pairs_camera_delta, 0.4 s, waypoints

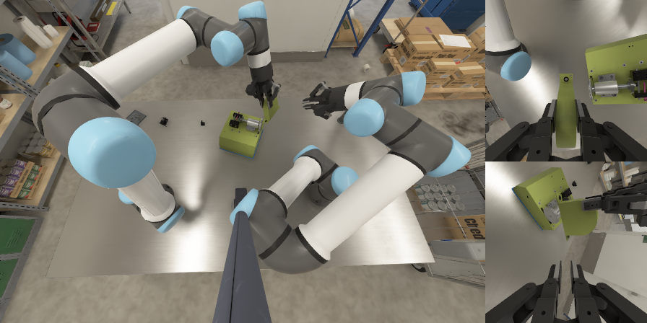R 253 -221 614, -50 -18 85, -40 -82 -41, 13. L 95 -242 659, 25 61 75, -81 -30 51, 25. Camera 840, 0 -39 -92

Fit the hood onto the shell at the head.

R: position x=+0 y=+0 z=+0 rotation rx=-0.1 ry=+0.1 rz=+0.0 | L: position x=-12 y=+40 z=+84 rotation rx=+14.6 ry=-20.0 rz=-5.4 grip=-25
